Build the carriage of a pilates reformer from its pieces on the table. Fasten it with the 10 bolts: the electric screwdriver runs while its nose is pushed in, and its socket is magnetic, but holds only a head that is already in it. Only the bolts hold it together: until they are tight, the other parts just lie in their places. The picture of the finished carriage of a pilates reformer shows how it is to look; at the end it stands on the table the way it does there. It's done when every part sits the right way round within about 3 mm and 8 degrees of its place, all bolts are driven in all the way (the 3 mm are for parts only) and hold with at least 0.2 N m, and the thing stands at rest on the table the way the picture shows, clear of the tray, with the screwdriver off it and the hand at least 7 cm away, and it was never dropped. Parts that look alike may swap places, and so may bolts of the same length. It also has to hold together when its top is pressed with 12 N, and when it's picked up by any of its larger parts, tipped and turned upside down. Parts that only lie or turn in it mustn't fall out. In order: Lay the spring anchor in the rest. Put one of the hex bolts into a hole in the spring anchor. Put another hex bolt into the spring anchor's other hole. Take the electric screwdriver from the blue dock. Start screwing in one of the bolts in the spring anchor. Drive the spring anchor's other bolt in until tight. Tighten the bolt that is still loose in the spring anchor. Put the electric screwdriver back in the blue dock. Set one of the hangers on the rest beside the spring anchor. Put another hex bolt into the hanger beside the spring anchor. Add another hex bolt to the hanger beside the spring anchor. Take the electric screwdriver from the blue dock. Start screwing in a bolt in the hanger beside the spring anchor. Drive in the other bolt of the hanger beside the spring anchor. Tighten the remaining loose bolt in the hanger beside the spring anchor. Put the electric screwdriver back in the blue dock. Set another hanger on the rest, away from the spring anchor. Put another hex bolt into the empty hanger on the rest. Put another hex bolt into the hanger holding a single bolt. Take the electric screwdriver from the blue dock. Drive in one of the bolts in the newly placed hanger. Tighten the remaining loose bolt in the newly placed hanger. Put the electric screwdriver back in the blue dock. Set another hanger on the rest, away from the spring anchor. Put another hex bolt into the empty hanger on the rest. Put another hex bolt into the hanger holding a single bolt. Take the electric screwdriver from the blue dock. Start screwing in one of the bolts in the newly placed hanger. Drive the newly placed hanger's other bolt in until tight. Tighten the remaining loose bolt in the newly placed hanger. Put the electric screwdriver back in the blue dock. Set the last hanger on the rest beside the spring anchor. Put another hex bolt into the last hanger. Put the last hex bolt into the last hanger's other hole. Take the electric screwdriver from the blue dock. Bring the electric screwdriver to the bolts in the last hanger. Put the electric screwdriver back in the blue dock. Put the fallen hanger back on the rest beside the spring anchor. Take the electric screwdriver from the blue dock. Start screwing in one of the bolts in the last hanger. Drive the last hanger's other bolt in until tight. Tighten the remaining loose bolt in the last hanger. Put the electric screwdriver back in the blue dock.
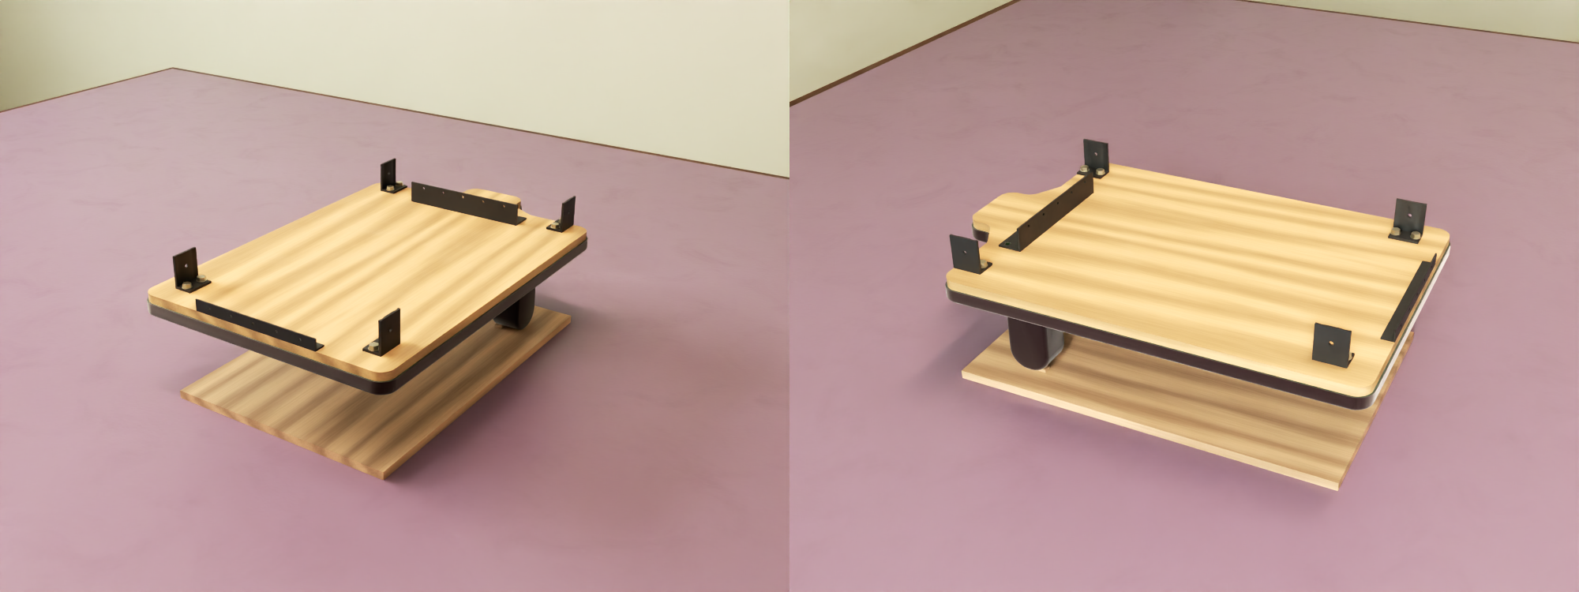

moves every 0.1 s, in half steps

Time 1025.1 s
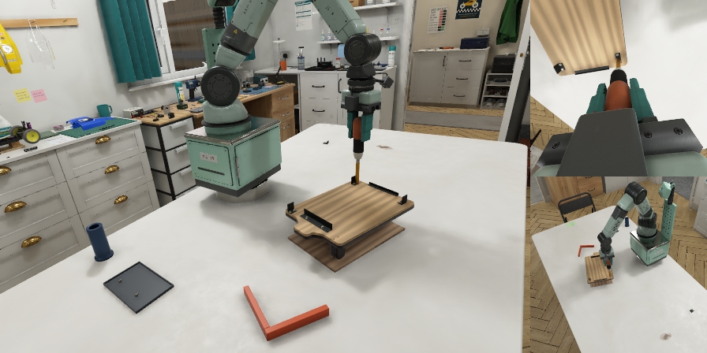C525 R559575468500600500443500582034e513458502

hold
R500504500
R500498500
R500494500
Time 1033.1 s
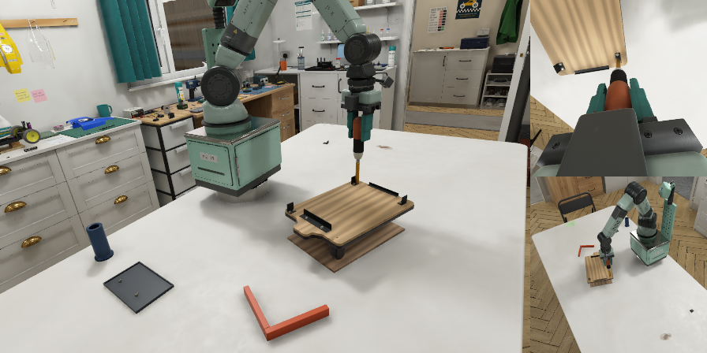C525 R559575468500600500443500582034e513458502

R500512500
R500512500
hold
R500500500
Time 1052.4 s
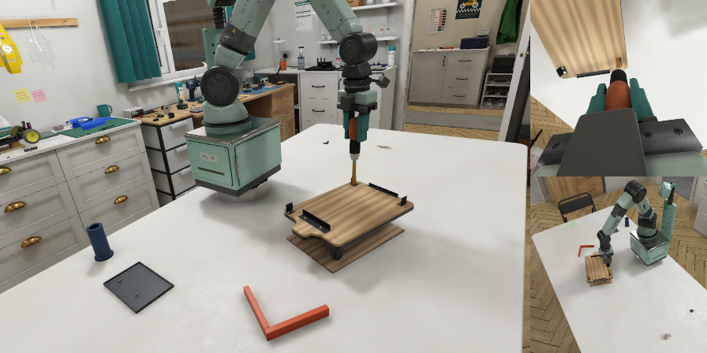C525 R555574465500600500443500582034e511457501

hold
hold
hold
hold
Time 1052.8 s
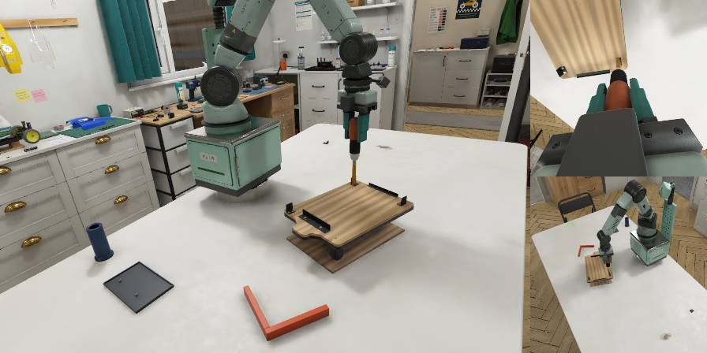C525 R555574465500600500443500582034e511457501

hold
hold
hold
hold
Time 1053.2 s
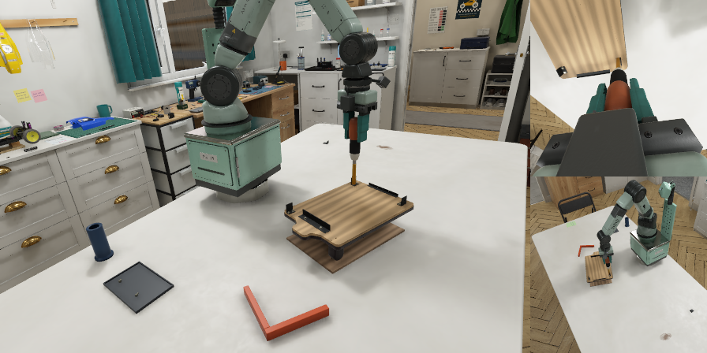C525 R555574465500600500443500582034e511457501

hold
hold
hold
hold
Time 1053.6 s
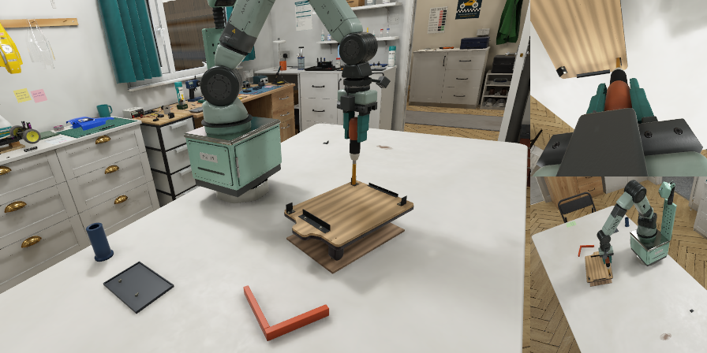C525 R555574465500600500443500582034e511457501

hold
hold
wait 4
R500502500
R500508500
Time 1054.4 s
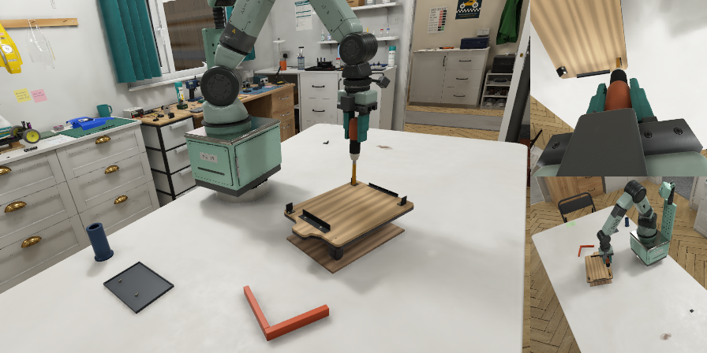C525 R556574465500600500443500582034e511457501

R500512500
R500512500
hold
hold
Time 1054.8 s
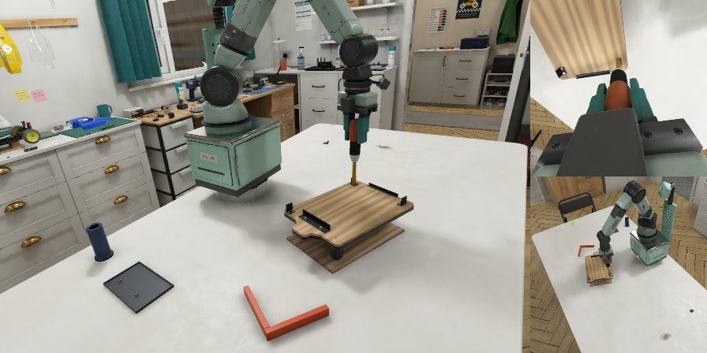C525 R556575465500600500443500582034e512458500

hold
hold
R500504502
R500496502
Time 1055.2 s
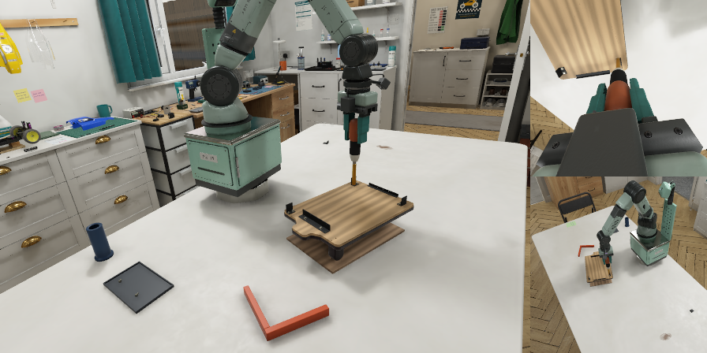C525 R556575465500600500443500582034e512458501

R500494500
R500498500
R500498500
hold
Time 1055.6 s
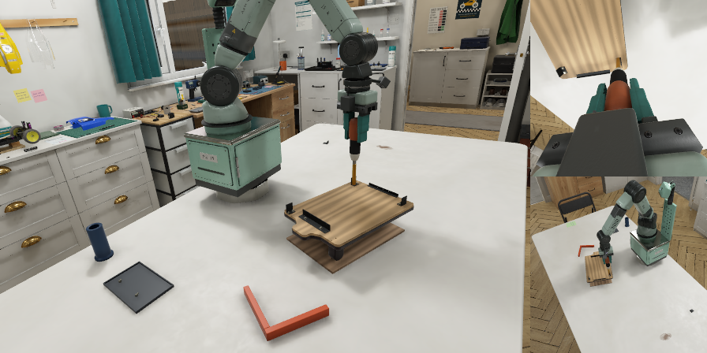C525 R556575465500600500443500582034e511457501

hold
hold
hold
hold
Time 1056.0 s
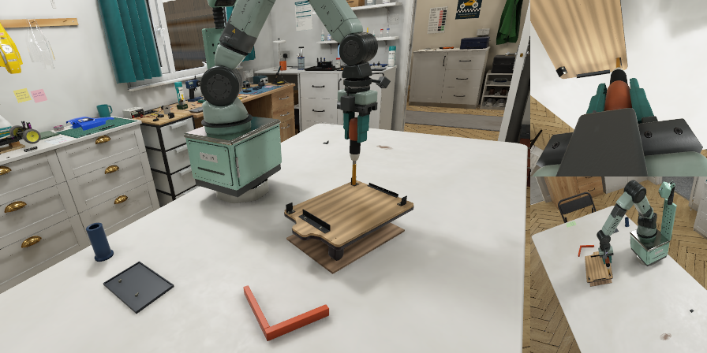C525 R556575465500600500443500582034e511457501

hold
hold
hold
hold
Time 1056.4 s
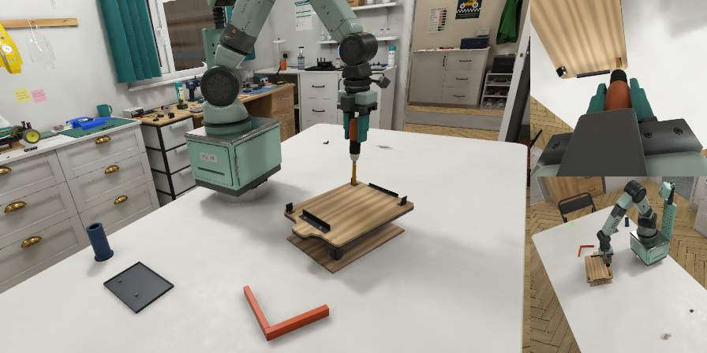C525 R556575465500600500443500582034e511457501

hold
hold
hold
hold
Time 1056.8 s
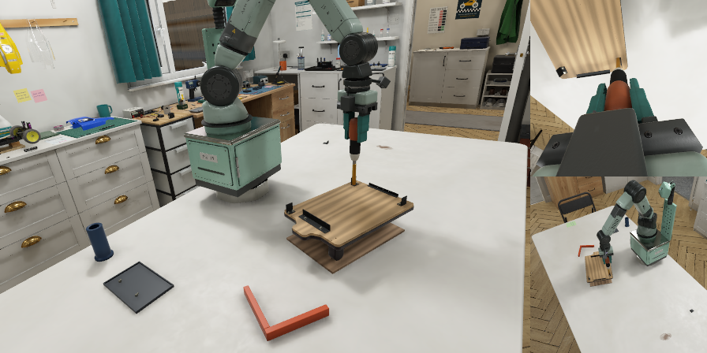C525 R556575465500600500443500582034e511457501

hold
hold
hold
hold
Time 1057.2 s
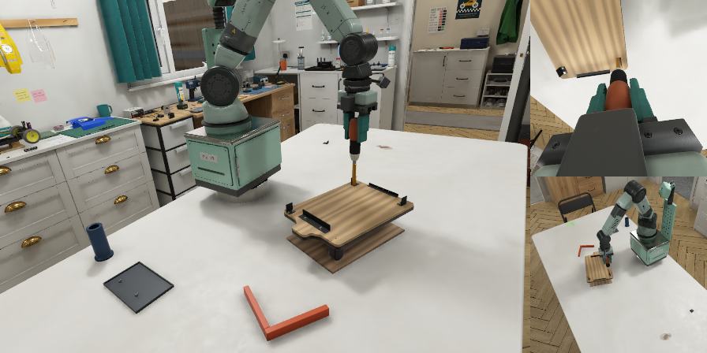C525 R556575465500600500443500582034e511457501

hold
hold
R500502500
R500508500
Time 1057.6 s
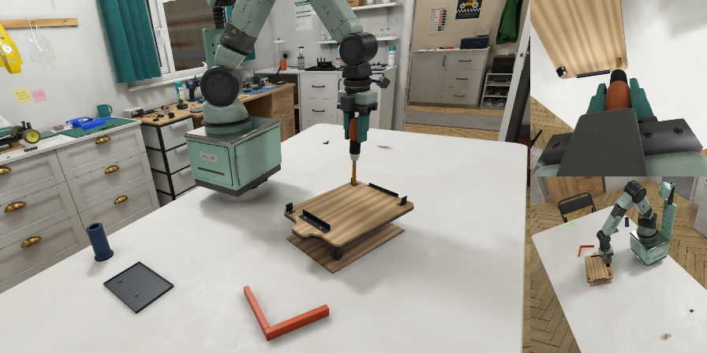C525 R556575465500600500443500582034e511457501

R500512500
hold
R500508500
hold
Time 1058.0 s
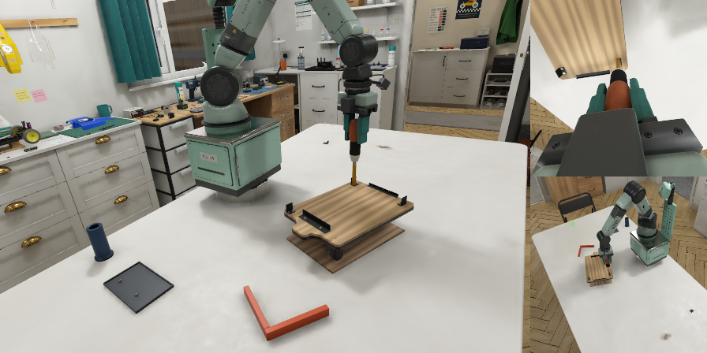C525 R556576465500600500443500582034e512458500

hold
hold
R498504502
R498496502
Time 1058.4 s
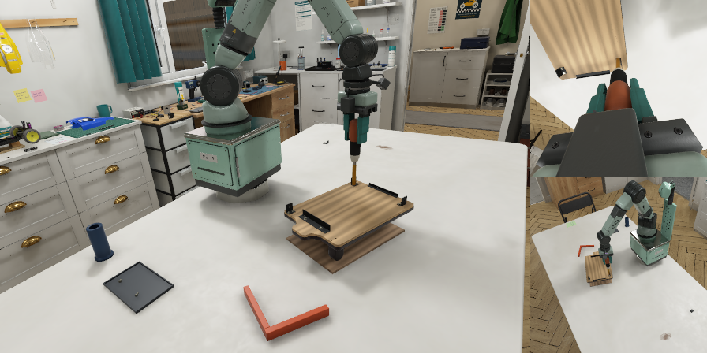C525 R555575465501600500443500582034e512458500

R500494502
hold
R500498500
hold
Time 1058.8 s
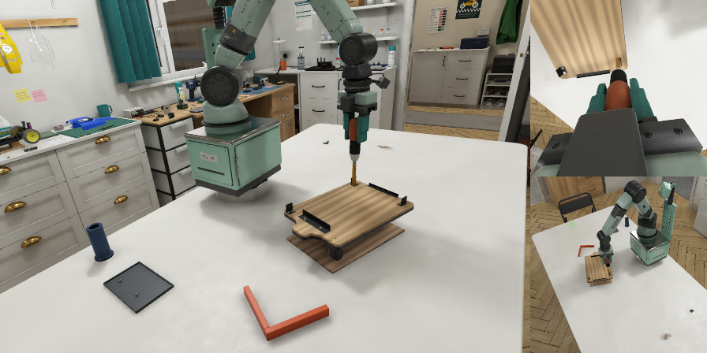C525 R555575465500600500443500582034e511457501

hold
hold
hold
hold
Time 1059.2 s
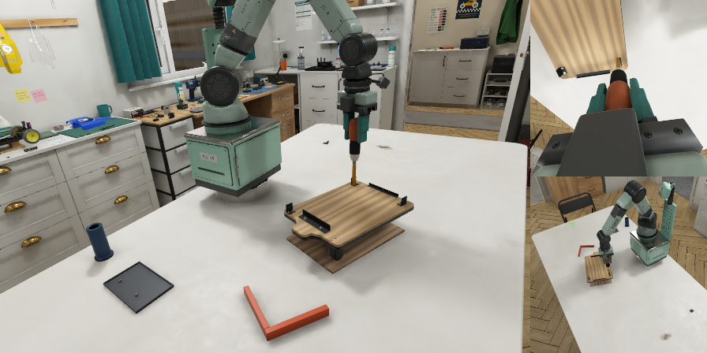C525 R555575465501600500443500582034e511457501

hold
hold
hold
hold
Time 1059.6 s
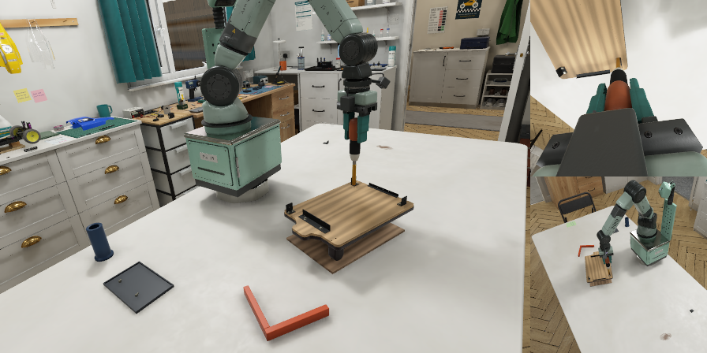C525 R555575465501600500443500582034e511457501

hold
hold
hold
hold
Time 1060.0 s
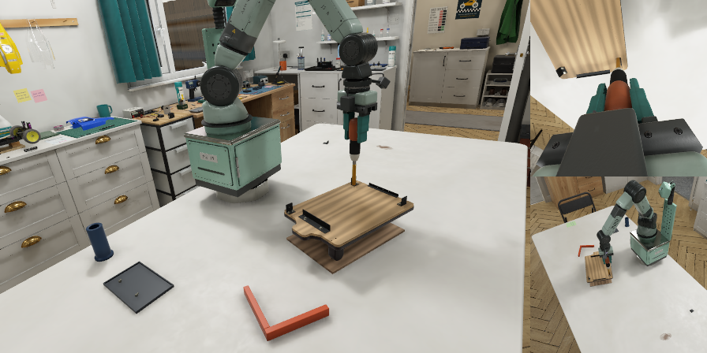C525 R555575465501600500443500582034e511457501

hold
hold
hold
hold
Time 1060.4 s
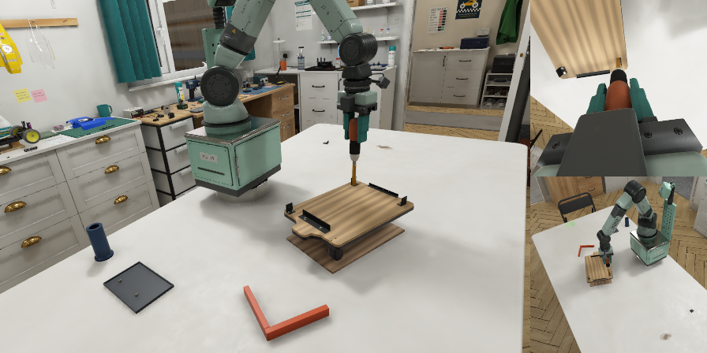C525 R555575465501600500443500582034e511457501

hold
hold
hold
R500504500
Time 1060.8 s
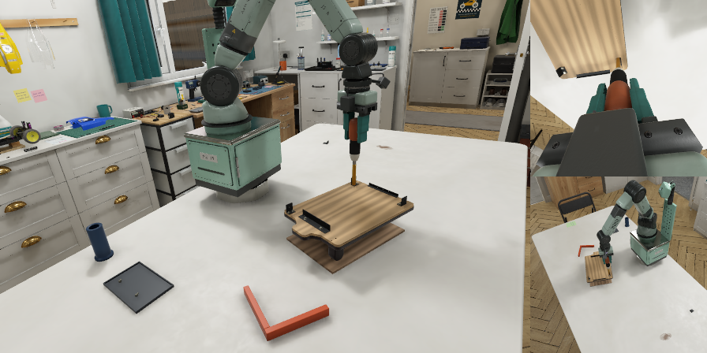C525 R555575465501600500443500582034e511457501

R500512500
R500512500
hold
hold
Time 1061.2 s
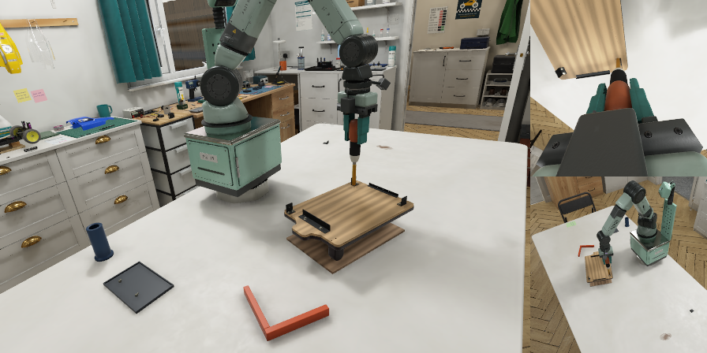C525 R555576465500600500443500582034e512458500

hold
R500502502
R500494502
R500494500
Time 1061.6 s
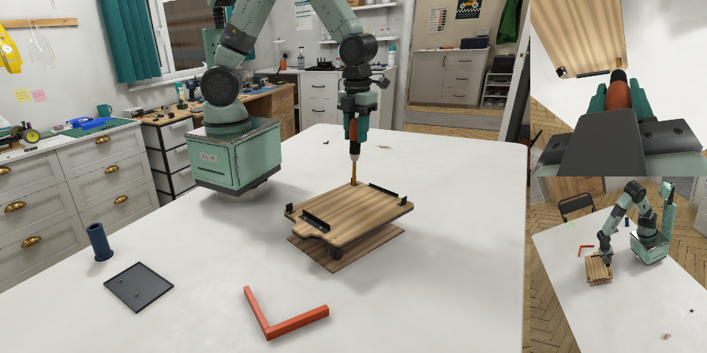C525 R555575465500600500443500582034e512458501

hold
R500498500
hold
hold
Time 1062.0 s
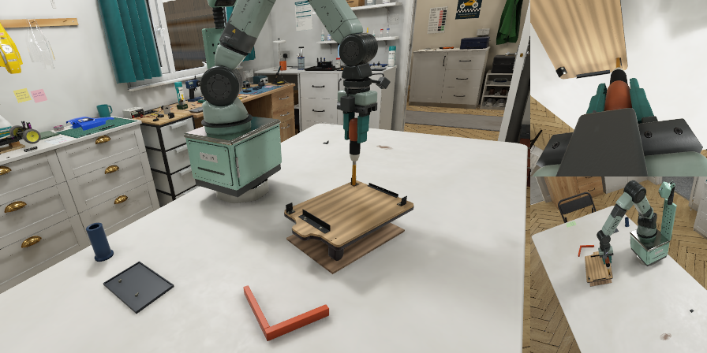C525 R555575465500600500443500582034e511458501

hold
hold
hold
hold
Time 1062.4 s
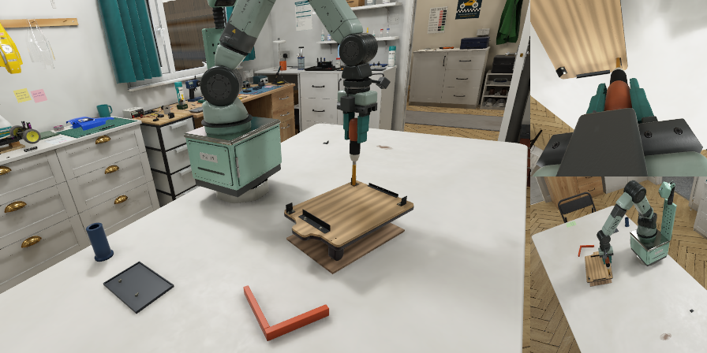C525 R555575465500600500443500582034e512458501

hold
hold
hold
hold
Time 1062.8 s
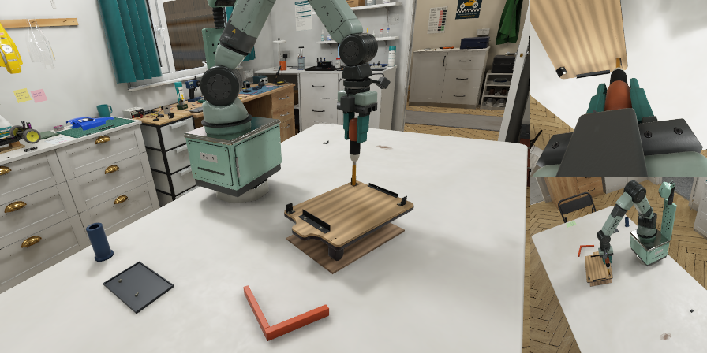C525 R555575465500600500443500582034e512458501

hold
hold
hold
hold
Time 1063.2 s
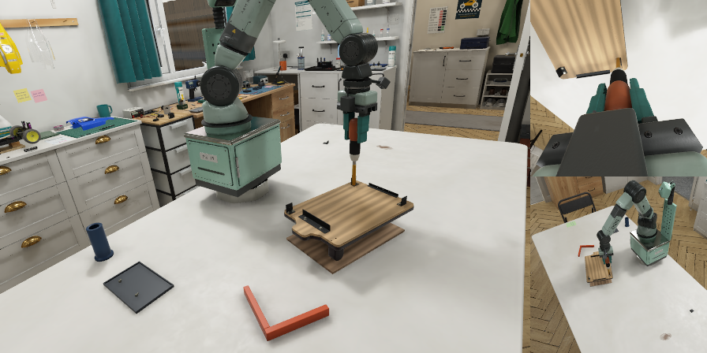C525 R555575465500600500443500582034e512458501

hold
hold
hold
hold
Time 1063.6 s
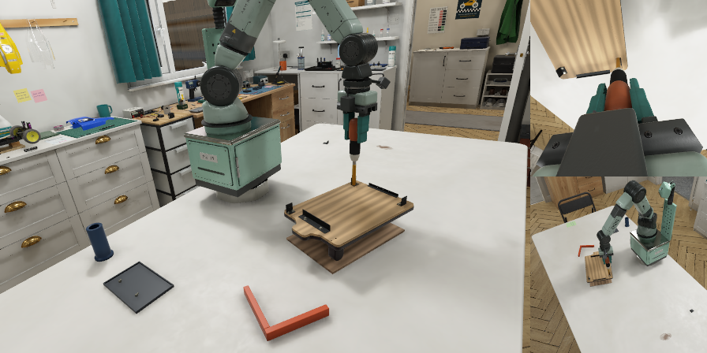C525 R555575465500600500443500582034e512458501

hold
R500500500
R500508500
R500512500
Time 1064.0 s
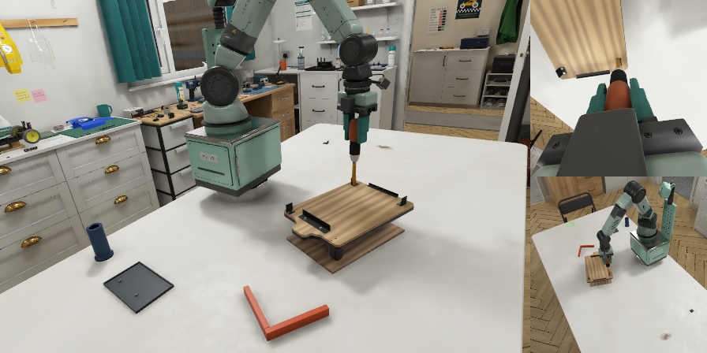C525 R555576465500600500443500582034e512458501

R500508500
R500500500
R500496502
R500494502
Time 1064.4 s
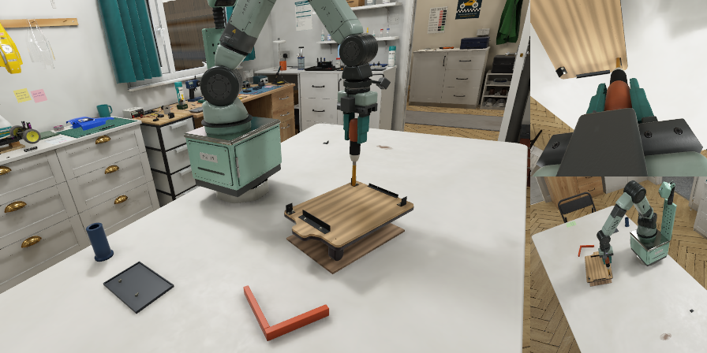C525 R555575465500600500443500582034e512458501

hold
hold
hold
hold
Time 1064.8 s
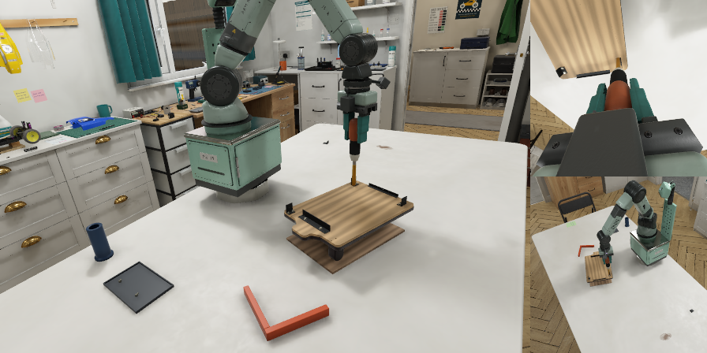C525 R555575465500600500443500582034e512458501

hold
hold
R500498500
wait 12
R500500500
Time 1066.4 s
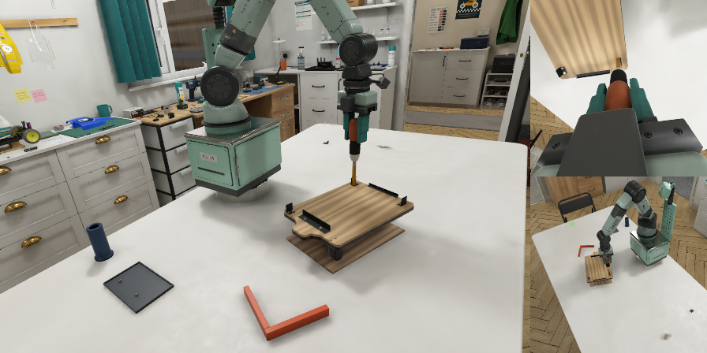C525 R555575465500600500443500582034e512458501

R500506500
R500512500
hold
R498502500
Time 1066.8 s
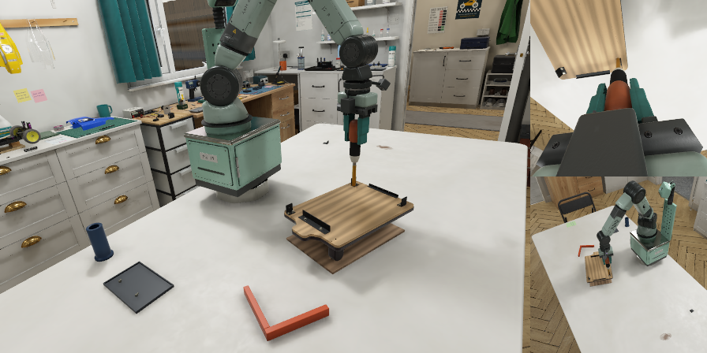C525 R555576465500600500443500582034e512458500

R500496500
R500494502
R500494502
hold
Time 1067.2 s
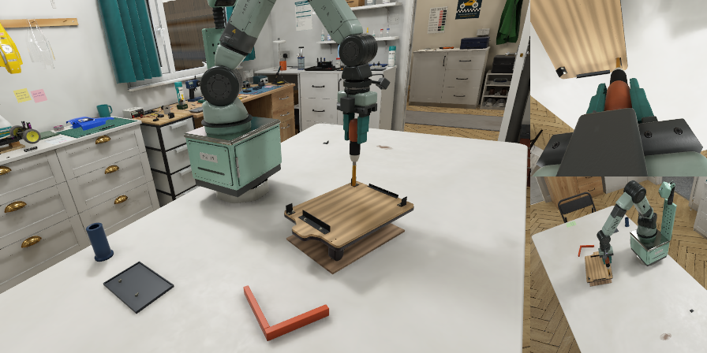C525 R555575465500600500443500582034e512458501

hold
R500496500
hold
hold
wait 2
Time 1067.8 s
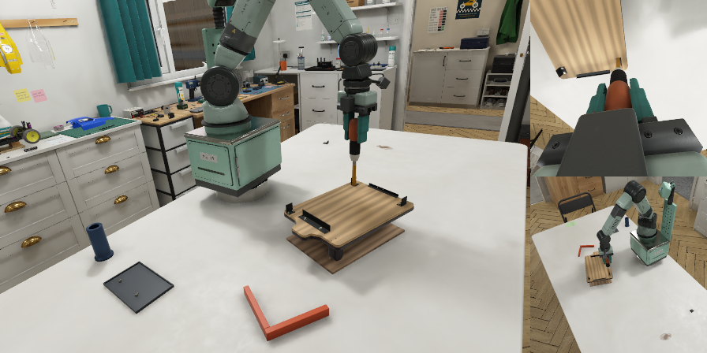C525 R555575465501600500443500582034e511457501

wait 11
R500502500
R500510500
R500512500
R500506500
R500500500
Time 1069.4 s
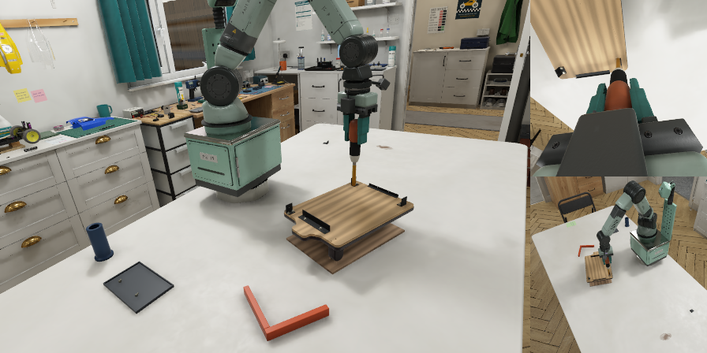C525 R555576464500600500442500581034e512458500

R500496500
R500494502
hold
R500496500
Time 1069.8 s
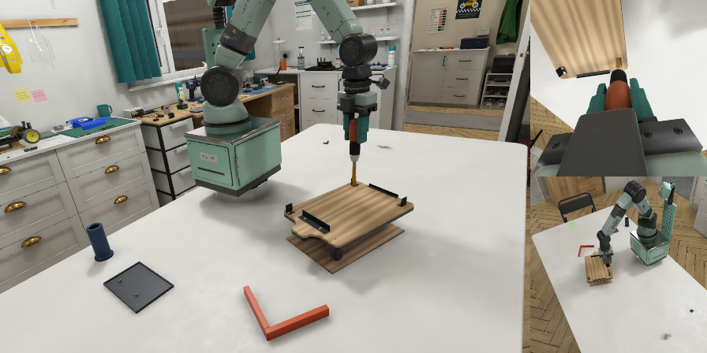C525 R555575465500600500443500582034e512458501

hold
hold
hold
hold
hold
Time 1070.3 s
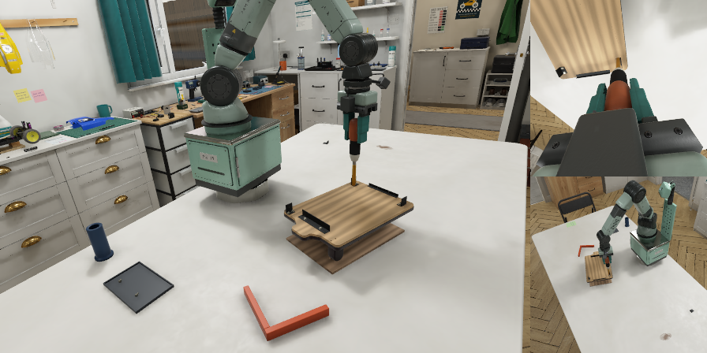C525 R555575464500600500443500582034e512458500

hold
hold
hold
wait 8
R500502500
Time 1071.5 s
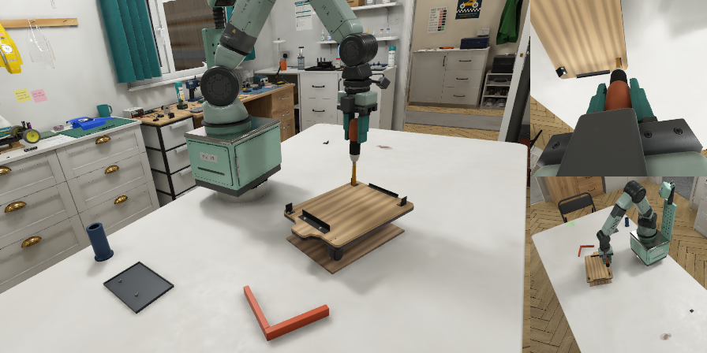C525 R555575464500600500443500582034e512458500

R500508500
R500512500
hold
R498502500
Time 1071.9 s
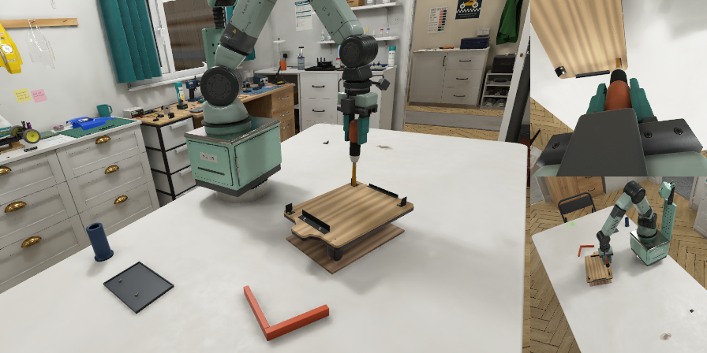C525 R555576464500600500442500581034e512458500

R498496500
R500494502
hold
R500496500
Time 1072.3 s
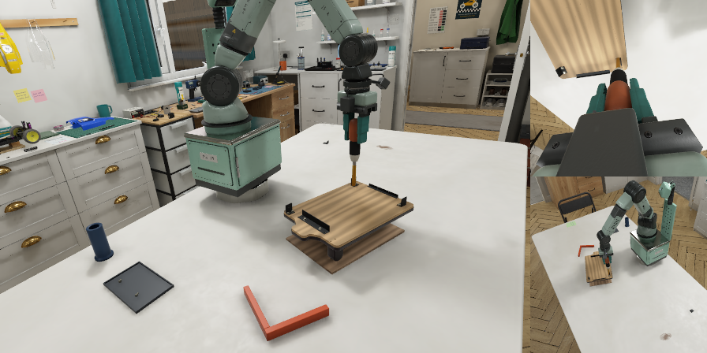C525 R555575464500600500443500582034e512458501

hold
hold
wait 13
R500504500
R500512500
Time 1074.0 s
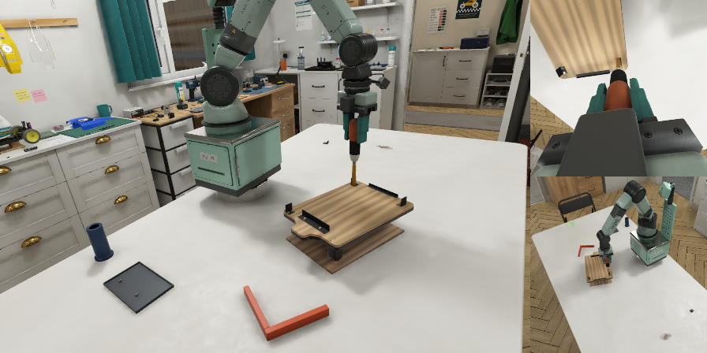C525 R555575464500600500443500582034e512458500

hold
hold
R500500500
R500494502
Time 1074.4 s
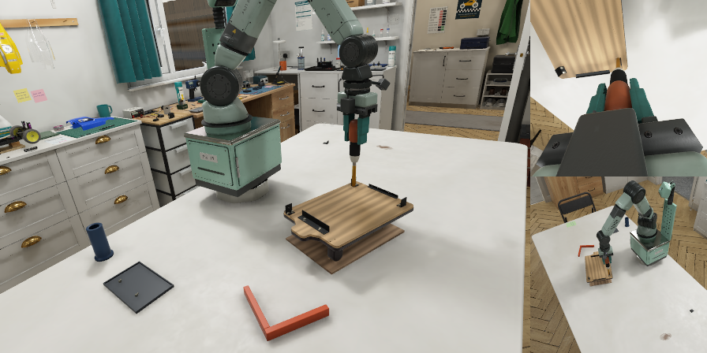C525 R555576464500600500442500582034e512458500

R500494502
hold
R500496500
hold
hold
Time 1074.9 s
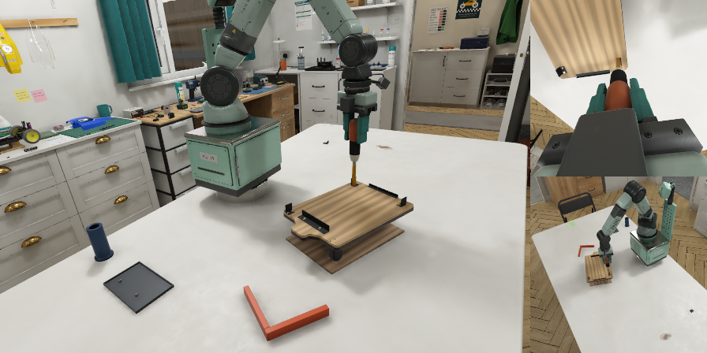C525 R555575464500600500443500582034e512458501

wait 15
R500498500
R500496500
R500496500502498498500
R500494500502496500500
R500494500500496500500
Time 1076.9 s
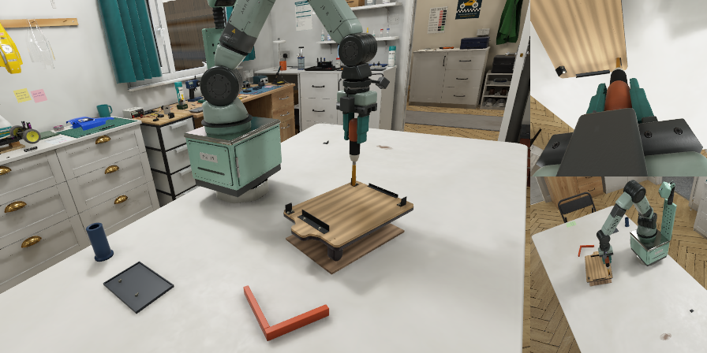C525 R555575464501600500442500581034e511457500

hold
R500496500500502500500
R500496500500506500500
R500498500
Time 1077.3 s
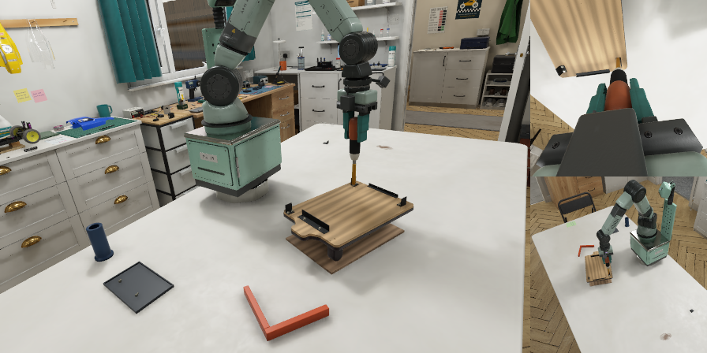C525 R555574464501600500442500582034e511457500

hold
hold
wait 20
R500494500
R500484500
